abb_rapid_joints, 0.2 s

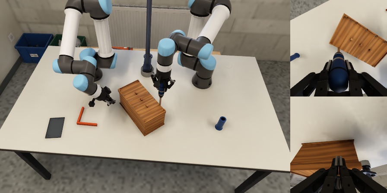R joints 0 -2 119 100 65 53, 426 -186 169, -27 43 -86, -84 -54 0, 2. L joints 25 -5 100 96 90 3, 417 108 313, 1 -1 -100, -38 -93 0, 34. Camera 1195 72 1197, -62 -5 -78, -8 100 0
T_ROB_R: MoveAbsJ [-0.2,-1.6,119.1,99.6,65.0,53.4], vmax, fine, tool0;
T_ROB_R: g_MoveTo 1.7;
T_ROB_L: MoveAbsJ [24.8,-5.3,100.3,95.9,90.1,2.6], vmax, fine, tool0;
T_ROB_L: g_MoveTo 33.6;

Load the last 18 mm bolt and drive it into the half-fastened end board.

T_ROB_R: MoveAbsJ [1.5,-1.7,119.3,97.9,58.4,55.6], vmax, fine, tool0;
T_ROB_R: g_MoveTo 0.0;
T_ROB_L: MoveAbsJ [24.8,-5.3,100.8,96.5,90.0,2.6], vmax, fine, tool0;
T_ROB_L: g_MoveTo 24.0;
